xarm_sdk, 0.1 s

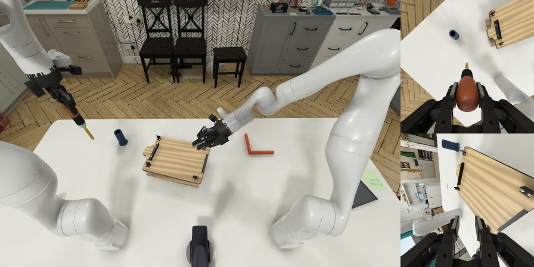R 366 -2 960, -21 79 -58, 12 -57 -82, 30. L 380 441 1161, -2 -1 -100, -57 -82 2, 34. Camera -84 -1 1581, 63 -1 -77, -1 -100 0
right.set_servo_cartesian([365.9, -2.2, 959.8, -125.3, 1.3, 13.8])
right.set_gripper_position(297)
left.set_servo_cartesian([380.1, 440.9, 1161.2, 178.9, 0.5, -34.9])
left.set_gripper_position(336)

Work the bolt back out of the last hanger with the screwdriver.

right.set_servo_cartesian([368.1, -6.4, 961.4, -123.3, -2.4, 17.3])
left.set_servo_cartesian([380.1, 440.9, 1162.1, 178.9, 0.6, -34.8])
left.set_gripper_position(0)
